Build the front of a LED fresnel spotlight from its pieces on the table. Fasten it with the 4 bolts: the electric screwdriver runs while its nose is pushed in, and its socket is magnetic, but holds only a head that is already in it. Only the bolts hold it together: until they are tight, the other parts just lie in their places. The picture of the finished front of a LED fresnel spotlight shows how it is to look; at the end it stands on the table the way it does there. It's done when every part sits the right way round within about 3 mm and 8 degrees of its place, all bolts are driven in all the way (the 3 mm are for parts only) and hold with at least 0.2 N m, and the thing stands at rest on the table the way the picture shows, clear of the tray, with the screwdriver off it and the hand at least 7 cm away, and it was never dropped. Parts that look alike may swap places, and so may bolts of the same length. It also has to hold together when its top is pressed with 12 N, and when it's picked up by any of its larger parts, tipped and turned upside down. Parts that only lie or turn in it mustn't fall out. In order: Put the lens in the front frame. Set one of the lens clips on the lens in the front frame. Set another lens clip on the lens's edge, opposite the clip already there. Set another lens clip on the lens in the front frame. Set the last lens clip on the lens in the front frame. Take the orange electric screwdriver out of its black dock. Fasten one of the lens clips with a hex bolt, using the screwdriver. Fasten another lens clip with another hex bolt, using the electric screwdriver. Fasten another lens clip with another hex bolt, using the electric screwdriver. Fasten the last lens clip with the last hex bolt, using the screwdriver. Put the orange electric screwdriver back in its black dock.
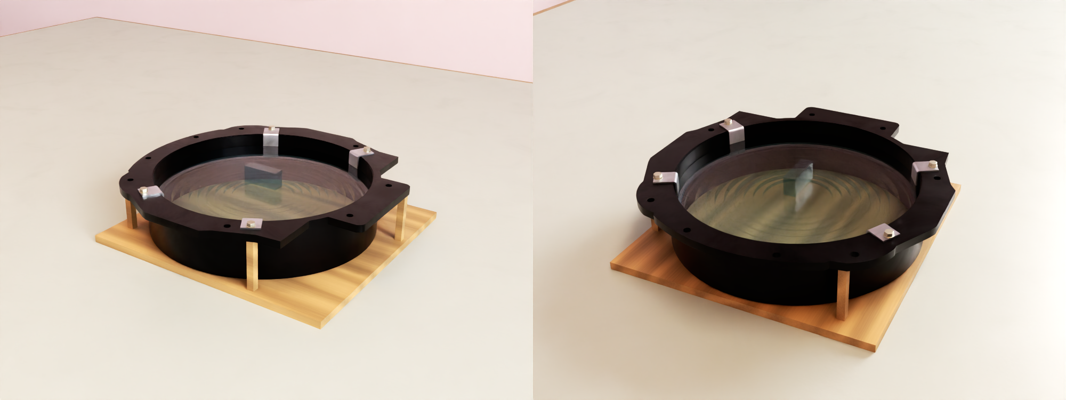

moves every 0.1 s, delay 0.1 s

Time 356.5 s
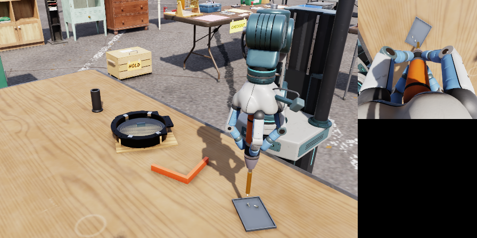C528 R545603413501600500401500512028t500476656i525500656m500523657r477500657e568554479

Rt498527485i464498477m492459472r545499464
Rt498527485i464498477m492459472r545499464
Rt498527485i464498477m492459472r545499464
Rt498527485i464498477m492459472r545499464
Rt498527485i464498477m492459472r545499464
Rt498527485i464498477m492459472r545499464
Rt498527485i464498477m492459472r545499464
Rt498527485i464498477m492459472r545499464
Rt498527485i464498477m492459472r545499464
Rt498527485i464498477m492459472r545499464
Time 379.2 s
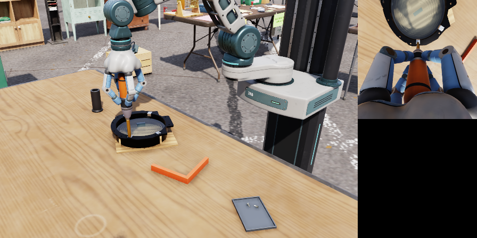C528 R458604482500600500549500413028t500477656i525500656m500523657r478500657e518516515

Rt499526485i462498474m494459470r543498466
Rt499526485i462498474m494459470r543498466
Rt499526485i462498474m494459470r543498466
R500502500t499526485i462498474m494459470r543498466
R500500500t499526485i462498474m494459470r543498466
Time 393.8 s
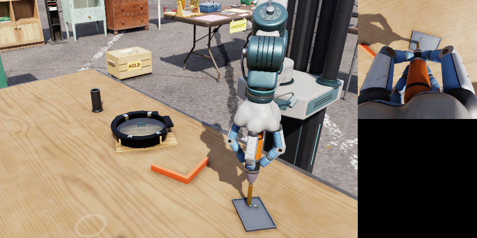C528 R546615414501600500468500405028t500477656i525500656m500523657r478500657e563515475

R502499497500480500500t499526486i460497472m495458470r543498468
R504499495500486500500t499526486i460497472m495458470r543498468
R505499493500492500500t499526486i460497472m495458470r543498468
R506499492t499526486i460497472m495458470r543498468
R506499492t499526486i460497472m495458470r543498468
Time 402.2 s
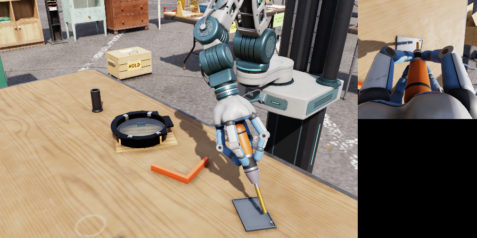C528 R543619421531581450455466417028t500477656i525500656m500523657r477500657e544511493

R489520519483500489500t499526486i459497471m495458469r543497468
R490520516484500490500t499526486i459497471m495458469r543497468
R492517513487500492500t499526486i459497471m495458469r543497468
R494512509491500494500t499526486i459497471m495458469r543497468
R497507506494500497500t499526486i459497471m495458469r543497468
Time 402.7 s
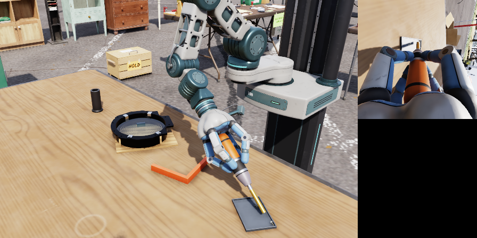C528 R538629429543558431448454429028t500477656i525500656m500523657r477500657e516527495

Rt499526486i459497471m495458469r543497468
Rt499526486i459497471m495458469r543497468
Rt499526486i459497471m495458469r543497468
Rt499526486i459497471m495458469r543497468
Rt499526486i459497471m495458469r543497468
Rt499526486i459497471m495458469r543497468
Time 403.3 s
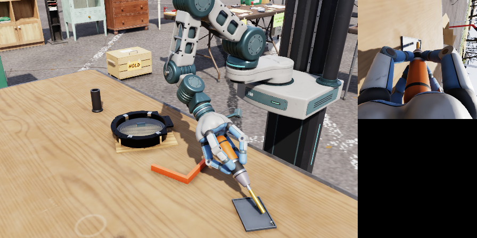C528 R538630430544554429447452430028t500477656i525500656m500523657r477500657e511532496

Rt499526486i459497471m495458469r543497468
Rt499526486i459497471m495458469r543497468
Rt499526486i459497471m495458469r543497468
Rt499526486i459497471m495458469r543497468
Rt499526486i459497471m495458469r543497468
Rt499526486i459497471m495458469r543497468
Rt499526486i459497471m495458469r543497468
Rt499526486i459497471m495458469r543497468
Rt499526486i459497471m495458469r543497468
Rt499526486i459497471m495458469r543497468
Rt499526486i459497471m495458469r543497468
Rt499526486i459497471m495458469r543497468
Rt499525486i459497471m495458469r543497468
Rt499525486i459497471m495458469r543497468
Rt499526486i459497471m495458469r543497468
Rt499526486i459497471m495458469r543497468
Rt499526486i459497471m495458469r543497468
Rt499525486i459497471m495458469r543497468
Rt499525486i459497471m495458469r543497468
Rt499526486i459497471m495458469r543497468
Rt499526486i459497471m495458469r543497468
Rt499526486i459497471m495458469r543497468
Rt499525486i459497471m495458469r543497468
Rt499525486i459497471m495458469r543497468
Rt499525486i459497471m495458469r543497468
R500499500500501499500t499526486i459497471m495458469r543497468
R501499499502503496500t499526486i459497471m495458469r543497468
R502500498504505493500t499525486i459497471m495458469r543497468
R503501496506507491500t499525486i459497471m495458469r543497468
R504501495506508490500t499525486i459497471m495458469r543497468
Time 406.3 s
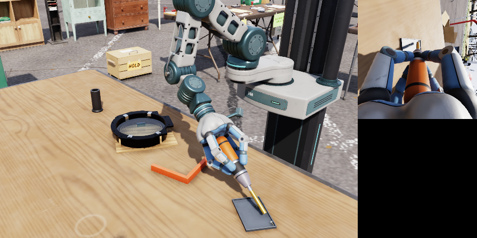C528 R538630429544554429440459431028t500477656i525500656m500523657r477500657e511532496

R504500495506508489500t499525487i459497471m495458469r543497469
R504500496506508490500t499525487i459497471m495458469r543497469
R502501496505507491500t499526486i459497471m495458469r543497468
R502501497504506492500t499526486i459497471m495458469r544497467
R502501498503504495500t499526486i459497471m495458469r544497467
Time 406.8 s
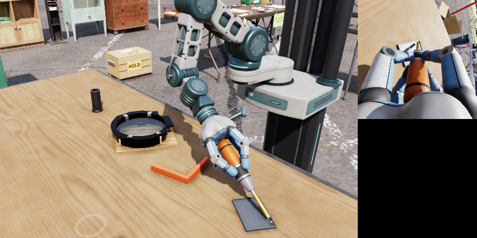C528 R540631426544554428425479438028t500477656i525500656m500523657r477500657e512533493

R501500499502502497500t499525486i459497471m495458469r543497467
R501499500501501498500t499525486i459497471m495458469r543497468
R500499500t499525487i459497471m495458469r543497468
Rt499526486i459497471m495458469r543497467
Rt499526486i459497471m495458469r544497467
Rt499525486i459497471m495458469r543497467
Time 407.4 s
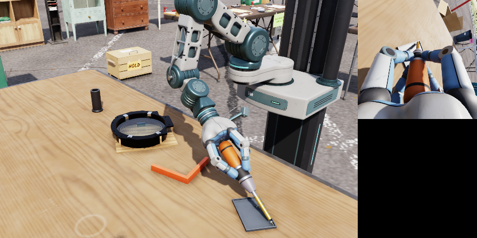C528 R541631425544554429422484440028t500477656i525500656m500523657r477500657e512534492

Rt499525486i459497471m495458469r543497468
Rt499525487i459497471m495458469r543497468
R501499500t499525486i459497471m495458469r543497467
R501499499t499526486i459497471m495458469r544497467
R502500498t499526486i459497471m495458469r543497467
R502500497t499525487i459497471m495458469r543497468
R502500497t499525486i459497471m495458469r543497467
Rt499526486i459497471m495458469r544497467
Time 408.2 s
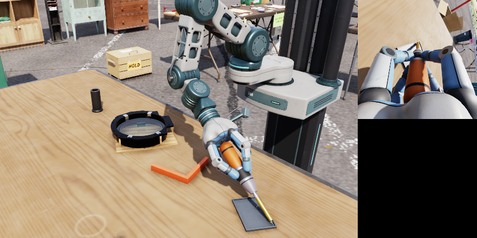C528 R542632425545554429422484440028t500477656i525500656m500523657r477500657e513534491

Rt499526486i459497471m495458469r544497467
R500500500t499526486i459497471m495458469r543497467
Rt499525486i459497471m495458469r543497467
R501501499t499525486i459497471m495458469r544497467
R501501499t499526486i460497471m495458469r544497467
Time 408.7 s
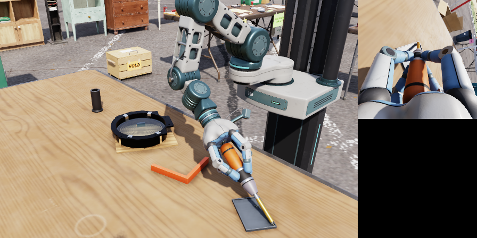C528 R542632424544554428422484440028t500477656i525500656m500523657r477500657e513534490

Rt499526486i459497471m495458469r543497468
R502500499t499526486i459497471m495458469r543497468
R502499499t499526486i460497471m495458469r543497468
Rt499526486i460497471m495458469r543497468
Rt499526486i460497471m495458469r543497468
Rt499526486i460497471m495458469r543497468
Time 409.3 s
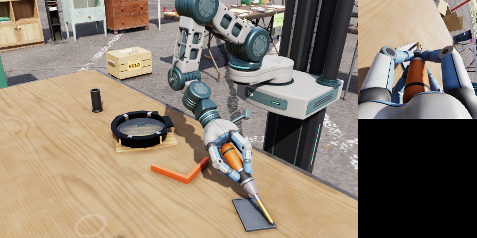C528 R542632424544554428422484440028t500477656i525500656m500523657r477500657e513534490

Rt499526486i460497471m495458469r543497468
Rt499526486i460497471m495458469r543497468
R501499499t499526486i460497471m495458469r543497468
R501498498t499526486i460497471m495458469r543497468
R501496498t499526486i460497471m495458469r543497468
R501497501t499526486i460497471m495458469r543497468
R500498503499498502500t499526486i460497471m495458469r543497468
R499498503494492510500t499526486i460497471m495458469r543497468
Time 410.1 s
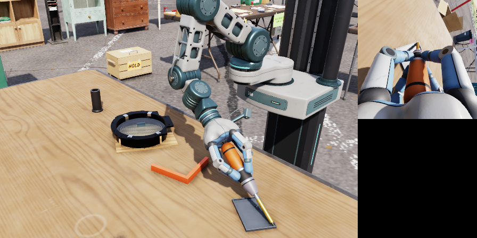C528 R542632423544554429422484440028t500477656i525500656m500523657r477500657e514533490

R499499501491489514500t499526486i460497471m495458469r544497467
R500500499494493509500t499526486i460497471m495458469r544497467
R500502498498498503500t499526486i460497471m495458469r543497467
Rt499526486i460497471m495458469r543497467
R501501498t499526486i460497471m495458469r543497467
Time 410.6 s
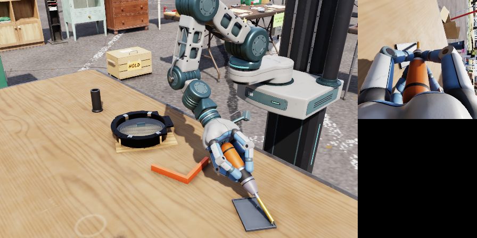C528 R542632424544554428433468434028t500477656i525500656m500523657r477500657e513534490

R502500497t499526486i460497471m495458469r543497467
Rt499526486i460497471m495458469r543497467
Rt499526486i460497471m495458469r543497468
Rt499526486i460497471m495458469r543497468
Rt499526486i460497471m495458469r543497467
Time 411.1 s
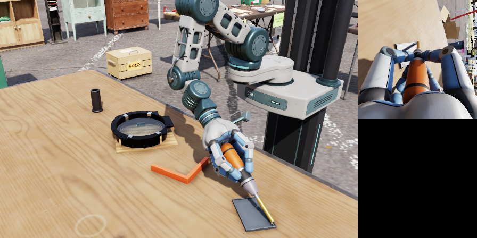C528 R542632423544554428433468434028t500477656i525500656m500523657r477500657e513534490

Rt499526486i460497471m495458469r543497467
Rt499526486i460497471m495458469r543497467
Rt499526486i460497472m495458469r543497468
R502499498t499526486i460497472m495458469r543497468
R502497499t499526486i460497471m495458469r543497467
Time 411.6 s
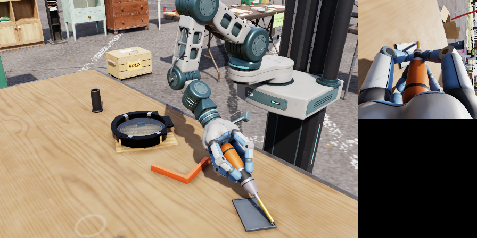C528 R542632423544554428433468434028t500477656i525500656m500523657r477500657e513534490

R501497500t499526486i460497472m495458469r543497468
R500499502499499501500t499526486i460497472m495458469r543497468
R499499503495493508500t499526486i460497472m495458469r543497468
R498499502492489515500t499526486i460497472m495458469r543497467
R499500500494492511500t499526486i460497472m495458469r544497467
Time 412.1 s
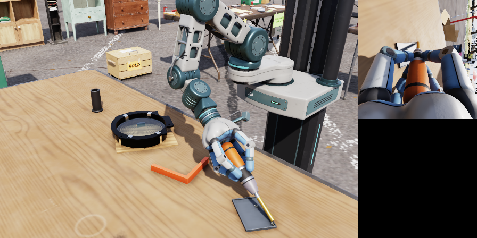C528 R542631424545554429440459431028t500477656i525500656m500523657r477500657e513534491

R500502499497497504500t499526486i460497472m495458469r543497467
R501502499t499526486i460497472m495458469r543497467
R501501499t499526486i460497472m495459469r543497467
Rt499526486i460497472m495459469r544497467
R502500498t499526486i460497472m495459470r543497467
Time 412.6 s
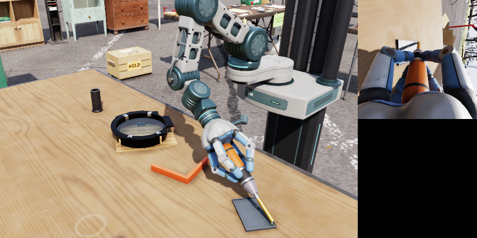C528 R542632424544554428446452431028t500477656i525500656m500523657r477500657e513534490

Rt499526486i460497472m495459470r543497468
Rt499526486i460497472m495459470r543497468
Rt499526486i460497472m495459470r543497467
Rt499526486i460497472m495459470r543497467
Rt499526486i460497472m495459470r543497467
Rt499526486i460497472m495459470r543497467
R501498498t499526486i460497472m495459470r543497467
R502497498t499526486i460497472m495459470r543497467
R501497500t499526486i460497472m495459470r543497467
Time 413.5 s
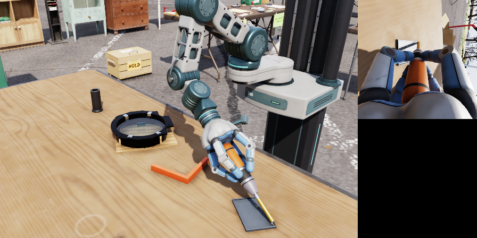C528 R542632424544554428446452431028t500477656i525500656m500523657r477500657e513534490

R500499502t499526486i460497472m495459470r543497468
R499499502496495507500t499526486i460497472m495459470r543497467
R498498502492489514500t499526486i460497472m495459470r543497467
R499499501493491512500t499526486i460497472m495459470r543497467
R500501499497496505500t499526486i460497472m495459470r543497467
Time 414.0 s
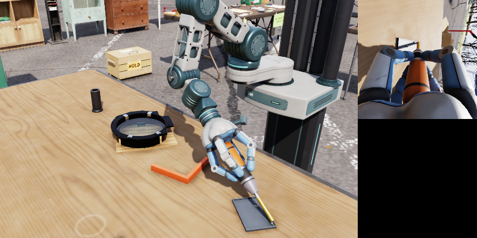C528 R542631424545554429458443430028t500477656i525500656m500523657r477500657e513533491

R501502498t499526486i460497472m495459470r543497467
R501501499500500500500t499526486i460497472m495459470r543497467
R502500499t499526486i460497472m495459470r543497468
R502500498t499526486i460497472m495459470r543497467
Rt499526486i460497472m495459470r543497468
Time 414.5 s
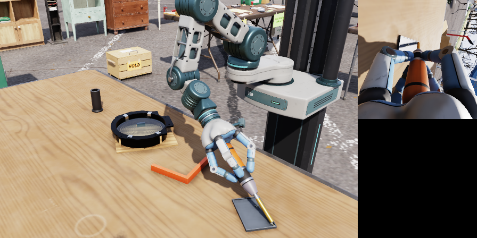C528 R542632424544554429463439430028t500477656i525500656m500523657r477500657e513534490

Rt499526486i460497472m495459470r543497468
Rt499526486i460497472m495459470r543497468
Rt499526486i460497472m495459470r543497467
Rt499526486i460497472m495459470r543497467
Rt499526486i460497472m495459470r543497468
R502499498t499526486i460497472m495459470r543497468
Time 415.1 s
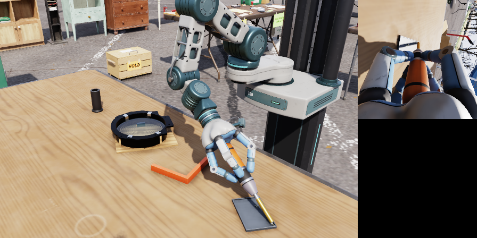C528 R542632423544554429462439430028t500477656i525500656m500523657r477500657e513534490

R502497498t499526486i460497472m495459470r543497468
R501497499t499526485i460497472m495459470r543497467
R500498501t499526485i460497472m495459470r543497467
R499498503497496504500t499526486i460497472m495459470r543497468
R499498503492490512500t499526486i460496472m495459470r543497468
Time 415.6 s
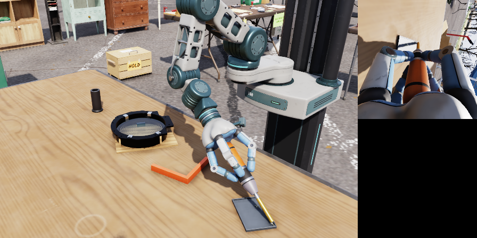C528 R542631423544554429463439430028t500477656i525500656m500523657r477500657e514533491

R499499501492490514500t499526486i460496472m495459470r544497467
R500501500496495508500t499526486i460496472m495459470r544497467
R501502499t499526486i460496472m495459470r543497467
R501502499t499526485i460496472m495459470r543497467
Rt499526485i460496472m495459470r543497467
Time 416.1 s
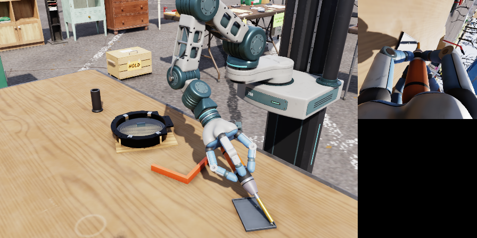C528 R542632424544554429480428433028t500476656i525500656m500523657r477500657e513534491

R501500498t499526485i460496472m495459470r543497467
Rt499526485i460496472m495459470r543497467
Rt499526485i460496472m495459470r543497467
Rt499526485i460496472m495459470r543497467
Rt499526485i460496472m495459470r543497467
Rt499526485i460496472m495459470r543497467
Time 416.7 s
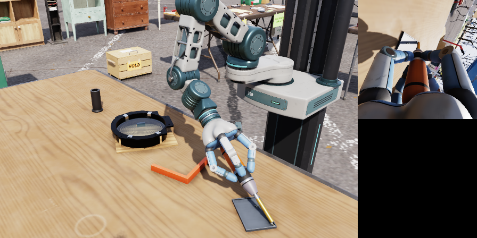C528 R542632423544554429480428433028t500476656i525500656m500523657r477500657e513534491

Rt499526485i461496472m495459470r543497467
R501499499t499526485i461496472m495459470r543497467
R501498499t499526485i461496472m495459470r543497467
R501497499t499526486i461496473m495459471r543497467
R501497501t499526485i461496472m495459470r543497467
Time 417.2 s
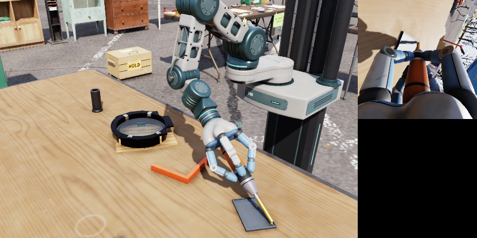C528 R542632423544555429480428433028t500476656i525500656m500523657r477500657e513534491

R499498502499499501500t499526485i460496472m495459470r543497467
R498499503497496504500t499526486i460496473m495459471r544497467
R498499502496494507500t499526486i461496473m495459471r544497467
R500500500497496505500t499526486i461496473m495459471r543496467
R501501498t499526486i460496473m495459471r543496467
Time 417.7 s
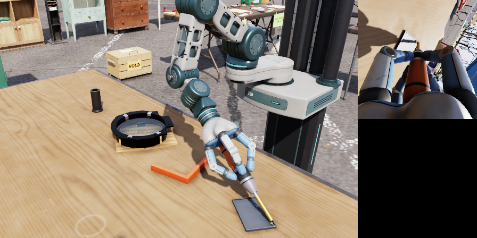C528 R541631424545555429489425435028t500476656i525500656m500523657r477500657e513533491

R501501499t499526486i460496473m495459471r544496467
R501501499t499527485i460496472m495459470r544496466
R502500499t499527486i460496473m495459471r543496467
R502499498t499527485i460496472m495459470r543496467
Rt499527485i460496472m495459471r543496467
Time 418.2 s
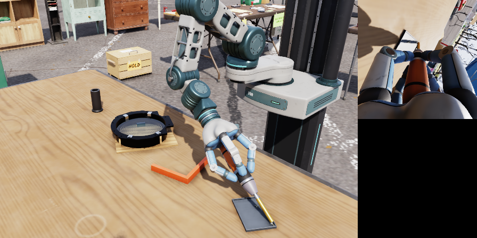C528 R541632423544554429489424436028t500477656i525500656m500523657r477500657e513534491

Rt499527485i460496472m495459471r543496467
Rt499527485i460496472m495459471r543496467
Rt499527486i460496473m495459471r543496467
Rt499527485i460496472m495459471r543496467
Rt499527485i460496472m495459471r543496467
R501498499t499527485i460496473m495459471r544496467
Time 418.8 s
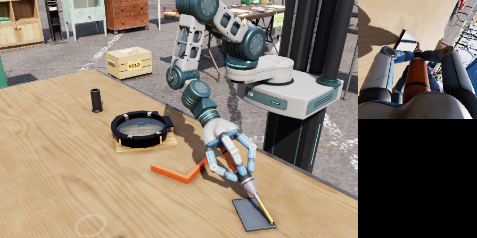C528 R542632423544554429489424436028t500477656i525500656m500523657r477500657e513534491

R501497499t499527485i461496473m495459471r543496467
R501497501t499527485i460496472m495459471r543496467
R499498503500501499500t499527485i460496472m495459471r543496467
R498499503504506493500t499527485i460496472m495459471r544496466
R498499503509511486500t499527485i460496473m495459471r544496466
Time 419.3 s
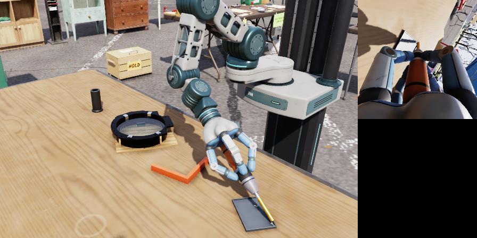C528 R542631424544554429487425435028t500477656i525500656m500523657r477500657e514533491

R500500501507508488500t499527485i460496473m495459471r544496467
R501501499t499527485i460496473m495460471r543496467
R501502499t499527485i460496473m495460471r544496467
R501501499t499527485i460496472m495460471r544496466
Rt499527485i460496473m495460471r544496467
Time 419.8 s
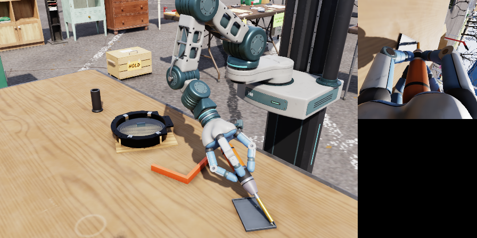C528 R542632424545554429472433431028t500477656i525500656m500523657r477500657e513534491

R501499499t499527485i460496472m495460471r543496467
Rt499527485i461496472m495460471r543496467
R501499499t499527485i461496473m495460471r543496467
Rt499527485i461496473m495460471r544496467
Rt499527485i461496473m495460471r544496467
Rt499527485i460496473m495460471r543496467
Rt499527485i460496473m495460471r543496467
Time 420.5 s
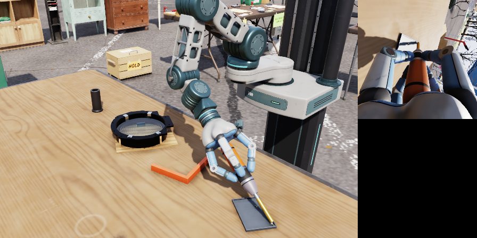C528 R542632423545554429472433431028t500477656i525500656m500523657r477500657e513534491

R501498499t499527485i461496473m495460472r543496467
R501497499t499527485i461496473m495460472r544496467
R501497500t499527485i461496473m495460472r544496467
R499498502t499527485i460496473m495460471r543496467
R498499503504505494500t499527485i460496473m495460472r543496467
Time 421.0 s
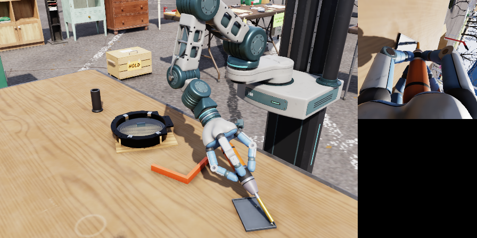C528 R542631423544554429472433431028t500477656i525500656m500523657r477500657e514533491

R498500503508511486500t499527484i461496472m495460471r544496466
R500500501507510487500t499527484i461496472m495460471r544496466
R501501500t499527485i461496473m495460472r544496467
R501502499501501499500t499527485i461496472m495460471r543496467
R500501499t499527485i461496473m495460471r543496467
